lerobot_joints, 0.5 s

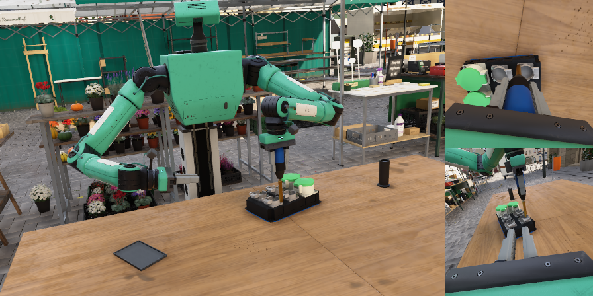R joints 17 47 -27 99 -53 60 -82, 529 -188 181, 9 98 -15, 100 -9 -1, 13. L joints 62 27 -65 100 64 -104 64, 577 101 184, 3 2 -100, 0 -100 -2, 36. Torso joints 677. Base. Camera 1672 -444 600, -92 29 -27, 32 94 -7
{"right_j1.pos": 16.6, "right_j2.pos": 47.0, "right_j3.pos": -27.4, "right_j4.pos": 99.4, "right_j5.pos": -52.7, "right_j6.pos": 60.3, "right_j7.pos": -82.0, "right_grip.pos": 12, "left_j1.pos": 61.8, "left_j2.pos": 27.0, "left_j3.pos": -65.5, "left_j4.pos": 99.8, "left_j5.pos": 64.3, "left_j6.pos": -104.1, "left_j7.pos": 63.7, "left_grip.pos": 33, "t1.pos": 677.0, "forward.pos": 0.0, "left.pos": 0.0, "turn_left.pos": 0.0}

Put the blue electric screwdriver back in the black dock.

{"right_j1.pos": 16.7, "right_j2.pos": 47.0, "right_j3.pos": -27.4, "right_j4.pos": 99.3, "right_j5.pos": -52.7, "right_j6.pos": 60.4, "right_j7.pos": -82.0, "right_grip.pos": 12, "left_j1.pos": 59.3, "left_j2.pos": 26.9, "left_j3.pos": -62.6, "left_j4.pos": 99.7, "left_j5.pos": 63.1, "left_j6.pos": -104.3, "left_j7.pos": 62.4, "left_grip.pos": 0, "t1.pos": 677.0, "forward.pos": 0.1, "left.pos": -0.1, "turn_left.pos": 0.0}
